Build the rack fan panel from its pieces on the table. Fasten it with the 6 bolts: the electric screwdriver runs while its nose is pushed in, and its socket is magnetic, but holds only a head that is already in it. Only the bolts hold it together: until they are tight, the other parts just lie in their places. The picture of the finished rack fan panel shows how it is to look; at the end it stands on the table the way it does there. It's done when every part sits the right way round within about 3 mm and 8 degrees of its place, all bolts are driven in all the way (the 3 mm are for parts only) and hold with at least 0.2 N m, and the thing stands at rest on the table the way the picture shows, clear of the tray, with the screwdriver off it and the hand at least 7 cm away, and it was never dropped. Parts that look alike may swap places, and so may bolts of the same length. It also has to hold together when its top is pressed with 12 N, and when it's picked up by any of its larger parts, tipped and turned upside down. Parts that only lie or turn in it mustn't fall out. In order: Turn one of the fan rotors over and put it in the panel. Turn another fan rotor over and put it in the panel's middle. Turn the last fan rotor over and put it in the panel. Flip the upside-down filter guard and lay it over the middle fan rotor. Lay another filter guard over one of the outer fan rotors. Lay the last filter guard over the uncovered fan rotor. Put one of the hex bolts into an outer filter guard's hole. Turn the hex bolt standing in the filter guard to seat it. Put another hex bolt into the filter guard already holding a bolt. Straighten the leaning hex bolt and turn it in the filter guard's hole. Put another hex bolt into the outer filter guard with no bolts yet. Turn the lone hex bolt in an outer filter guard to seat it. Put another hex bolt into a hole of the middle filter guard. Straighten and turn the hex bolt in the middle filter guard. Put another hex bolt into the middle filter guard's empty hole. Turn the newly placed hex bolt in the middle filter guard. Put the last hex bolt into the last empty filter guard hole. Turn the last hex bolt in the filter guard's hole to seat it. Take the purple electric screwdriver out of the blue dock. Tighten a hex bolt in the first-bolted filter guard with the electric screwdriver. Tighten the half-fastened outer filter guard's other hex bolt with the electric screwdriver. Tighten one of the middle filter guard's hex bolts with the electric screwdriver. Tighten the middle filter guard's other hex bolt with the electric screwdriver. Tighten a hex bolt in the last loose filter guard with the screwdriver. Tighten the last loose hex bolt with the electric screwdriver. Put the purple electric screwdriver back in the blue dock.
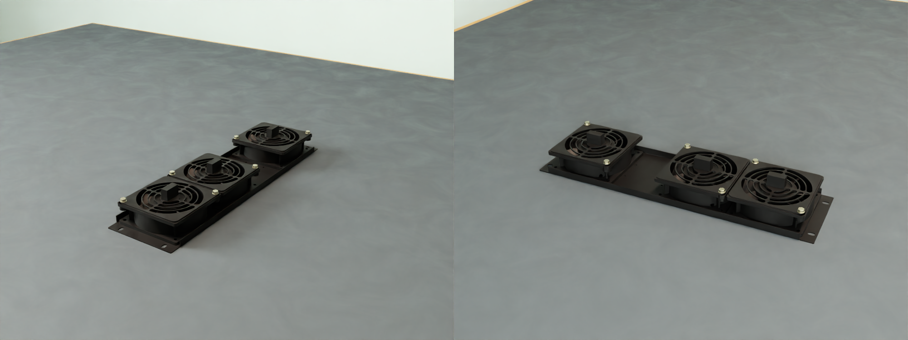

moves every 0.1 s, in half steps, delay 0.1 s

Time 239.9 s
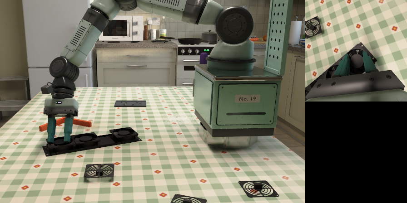C515 R430594479500587450400504507040e479481528

R504500500502500519500
hold
R502500499500500500500
R500500500498500492500
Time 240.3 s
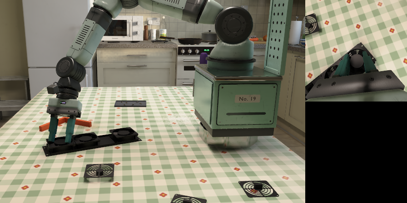C515 R431594479492587451400496507040e480479531

R498502501498500492500
R498502501500500496500
R498502501
hold
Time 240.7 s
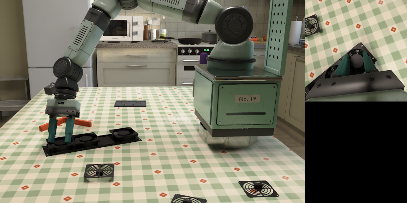C515 R431595479496587450400500507040e479480529

hold
R500500500500500500500
hold
Re500486447
R500500500500500500514
R500500500500500500504
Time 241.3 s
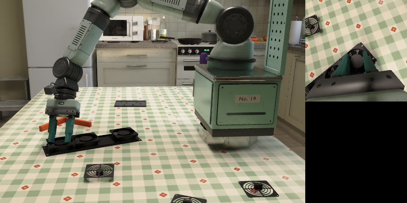C515 R431595479496587450400500507040e479478523

hold
R500500500
hold
hold
hold
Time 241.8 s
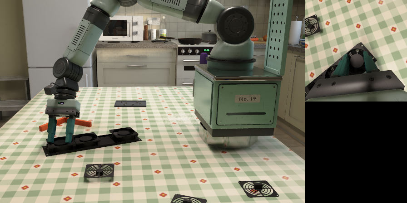C515 R431595479497587450400500507044e479478523

R500496500
R500490500
R500480500
R500474500
R500476500
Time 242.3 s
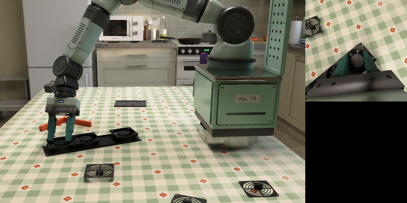C515 R431593479496587450400500507044e480477523

R500482500
hold
hold
hold
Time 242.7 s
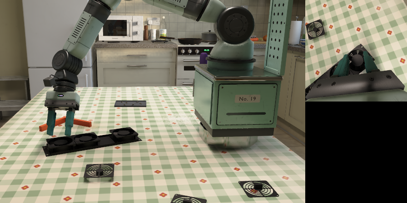C515 R431589479497587450400500507044e481473522

hold
Re501498488
hold
hold
hold
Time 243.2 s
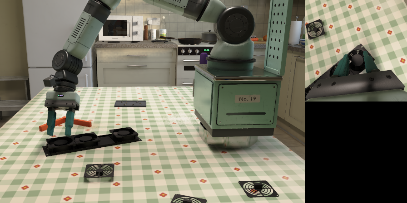C515 R431589479497587450400500507044e481473521

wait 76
R503498497503494503500
R506496493508488507540
R508492485512476512540
R514488478519462518540
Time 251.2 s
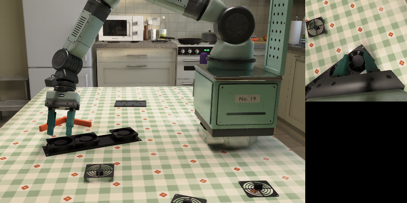C515 R432588478497589454400495498060e481471518

R523484469525448521534
R528480465531438525500
R529482462533432524500
R528482461534428522500
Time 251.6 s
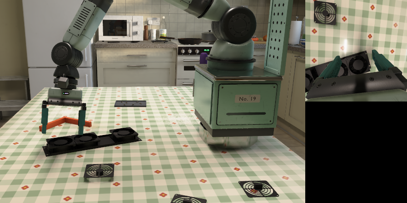C515 R436585472497595470410484460094e485465507

R529484462534426515500
R528486461535426513500
R530488460535426508500
R530490460535426504500
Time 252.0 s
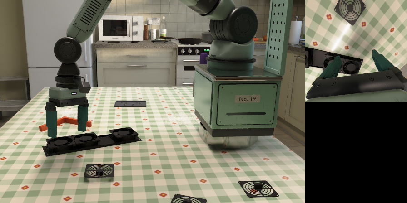C515 R443581462496600495452494412094e494460484

R529492462537426498500
R531494462537424494500
R531496462537424489500
R531498462535428486500
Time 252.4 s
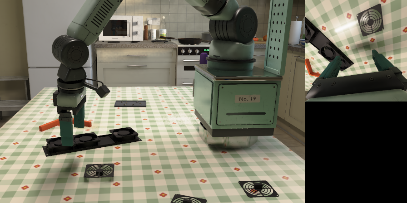C515 R449580455495599516499516401094e500461472

R532500461535428481500
R532500463536430477500
R531502462536432472500
R532506459536432468500
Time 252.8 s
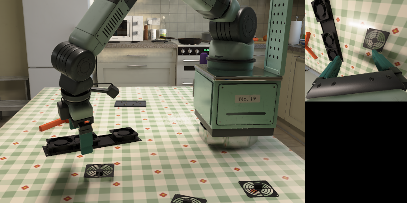C515 R456580446495591542558537427094e506470458

R532510463534436464500
R531510466535438462500
R532512463535440457500
R532514463536444455500
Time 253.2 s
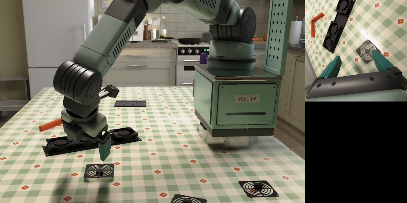C515 R462581439495580559589531466094e507480452

R529514467532450459500
R524512471527460463500
R515508480519472474500
R511508486513482481500
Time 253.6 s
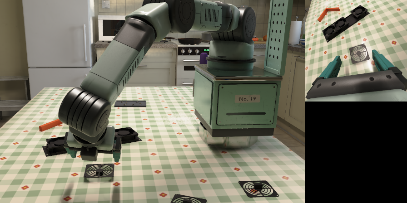C515 R468584432493567574600504505094e511501444

R504502494507492490500
R502502499
hold
hold
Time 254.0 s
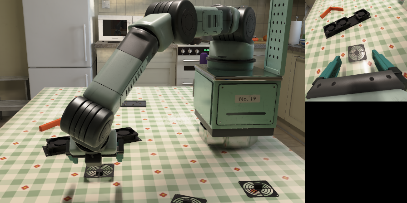C515 R468584431494565576600500509094e512504444

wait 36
R500502500500498500497
R501506502500498500509
R500512504
R499522512500500500497
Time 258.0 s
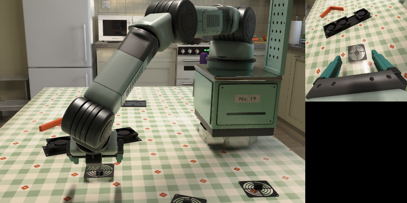C515 R469585431493565576600500509093e512504444

R497532517500500500496
R497536517500500500509
R497534512
R498526505
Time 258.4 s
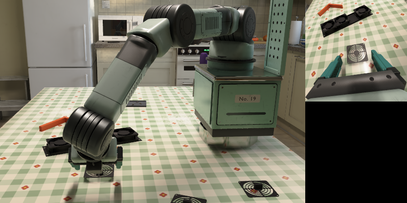C515 R468592434493565576600500509090e511508444

R499522503
R500518500
R500514500
R500512500
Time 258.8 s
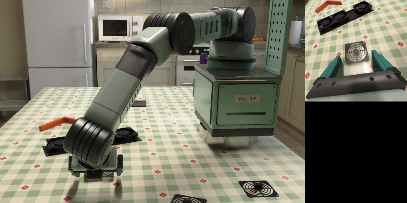C515 R468596435493565576600500509091e511511445

R500508500500500500497
R500502500500500500496
R500500500500500500509
R500500500500500500497
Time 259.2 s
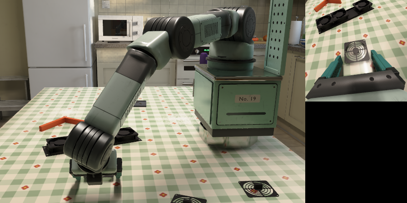C515 R468598435493565576600500509087e511513445

hold
hold
R500500500500500500497
hold
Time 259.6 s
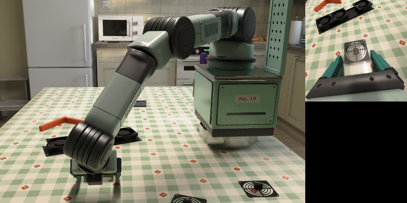C515 R468598435493565576600500509081e511513445

R500500500500500500497
hold
R500500500500500500497
hold
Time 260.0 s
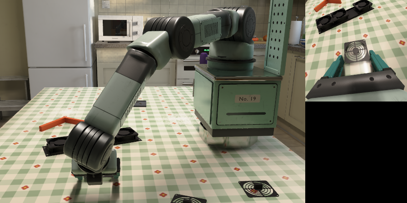C515 R468598435493565576600500509078e511513445

R500500500500500500497
hold
hold
R500500500500500500496
R500500500500500500509
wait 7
Re510496493
hold
hold
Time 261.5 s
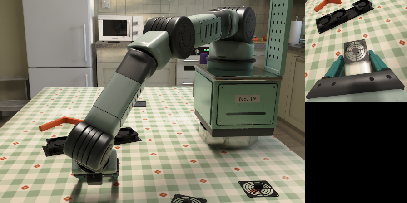C515 R468598435493565576600500509074e511513444

hold
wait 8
R500498500498500501500
R502494499496502502500
R500488500485506500500
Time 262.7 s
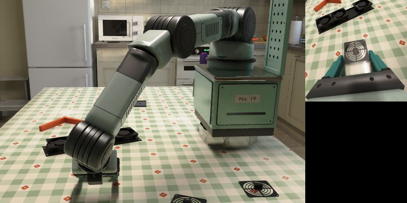C515 R468597435493566575600501509074e511511444

R498484501471512498500
R496478502457518498500
R496476502445524501500
R496474502439526502500
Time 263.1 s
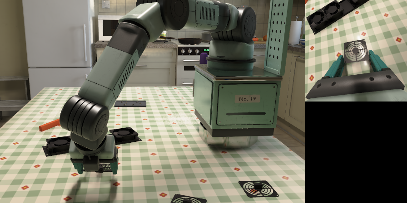C515 R467594435500581559600501499074e507496448

R496474502438526504500
R496476500438526509500
R496474500435528512500
R496476500438526513500
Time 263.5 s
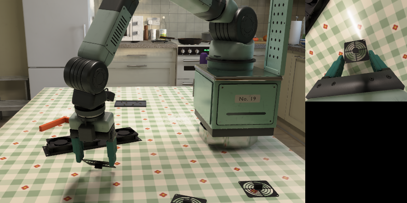C515 R466588436501599510597501477074e499466469

R496480500440526517500
R495486498439526521500
R495490498442526522500
R493492499444524526500
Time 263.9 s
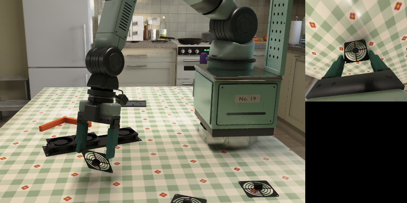C515 R466584436485594469591501458074e496457485

R490496498445524530500e471518542
R492502497446524532500
R491506500449524532500
R495510503460520527500
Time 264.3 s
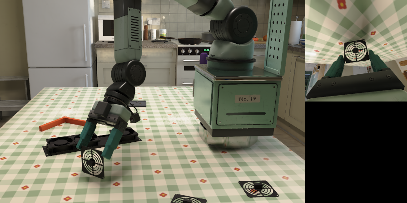C515 R464584435461573444583501444074e491461491

R500514504473514519500
R507516510485508511500
R512516516495504504500
R516516521506502495500
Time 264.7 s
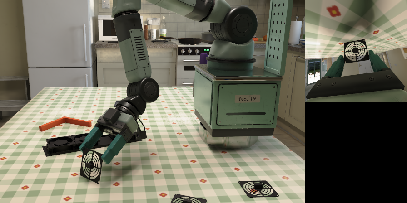C515 R465587438448557437577500436075e484474492

R520520524516500486500
R518520520524500480500
R516524521530500475500
R515524517537500470500
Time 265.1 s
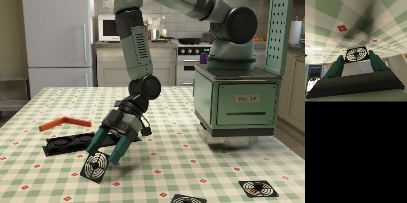C515 R468590442454570445577500436075e486471491

R514522516540500468500
R513520514542500467500
R510518513541500465497
R509518509539500469500
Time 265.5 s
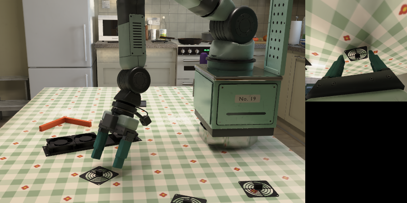C515 R471596446476593471577500436070e495462480

R498494496487500510497
R495488494473500523500
R496490500486502513497
hold
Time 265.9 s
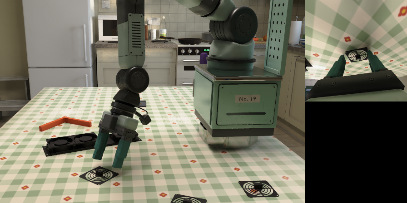C515 R471595445472590467577501436064e493463482

R500500500500500500497
hold
R500500500500500500497
hold
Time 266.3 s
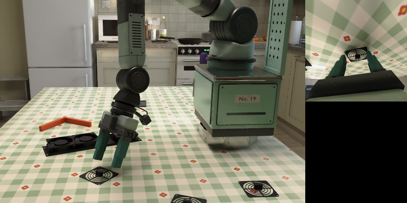C515 R471595445472590467577501436058e493463482

R500500500500500500497
hold
R500500500500500500497
hold
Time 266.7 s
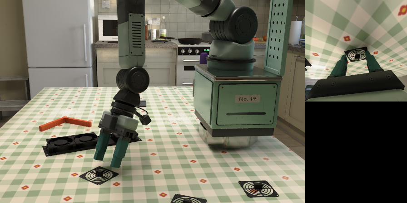C515 R471595445472590467577501436052e493463482

R500500500500500500497
hold
R500500500500500500497
hold
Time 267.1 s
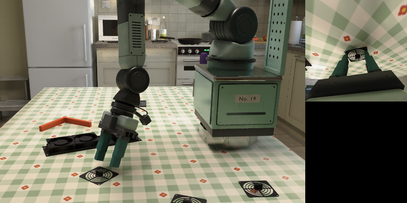C515 R471595445472590467577501436046e493463482

R500500500500500500497
hold
R500500500500500500497
hold
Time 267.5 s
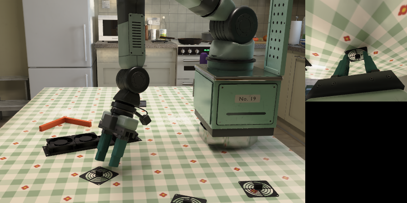C515 R471595445472590467577501436040e493463482

R500500500500500500497
hold
R500500500500500500497
hold
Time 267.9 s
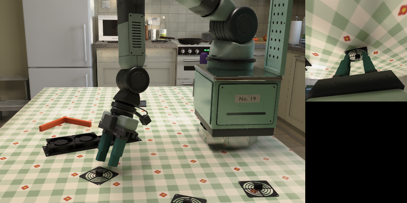C515 R471595445472590467577501436034e493463482

R500500500500500500497
hold
R500500500500500500497
hold
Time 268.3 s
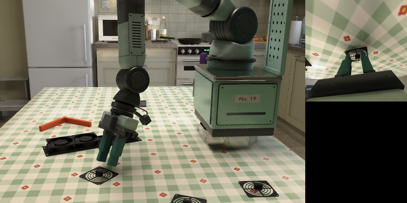C515 R471595445472590467577501436028e493463482

R500500500500500500497
hold
R500500500500500500497
hold
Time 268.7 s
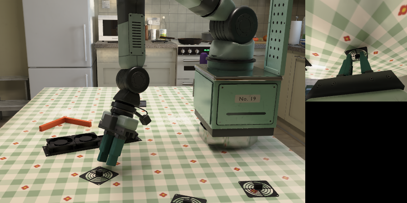C515 R471595445472590467577501436022e493463482

R500500500500500500497
hold
R500500500500500500497
hold
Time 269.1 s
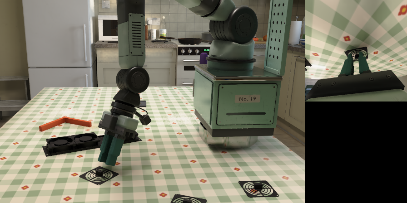C515 R471595445472590467577501436016e493463482

R500500500500500500497
hold
R500500500500500500497
hold
